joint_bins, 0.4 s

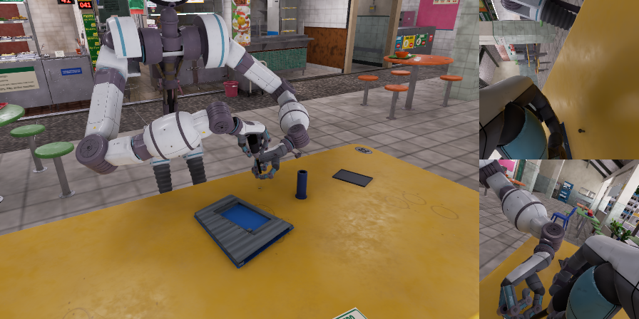R joints 61 23 -59 109 81 -64 -23, 491 182 961, -19 27 -94, -1 96 27, 23, tips 20 30 153, 33 71 154, 7 74 154. L joints 5 55 -14 112 113 -60 -155, 458 228 808, 59 -59 -55, 71 71 0, 0, tips 24 -52 132, 28 -65 135, 9 -55 81. Torso joints 517. Base. Camera 1529 -368 1458, -83 38 -42, 43 90 -3

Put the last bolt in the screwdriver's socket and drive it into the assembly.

133 122 129 113 163 110 62 17 128 128 128 128 128 128 128 128 128 128 128 128 128 128 128 128 0 128 128 128 128 128 128 128 128 128 128 128 128 128
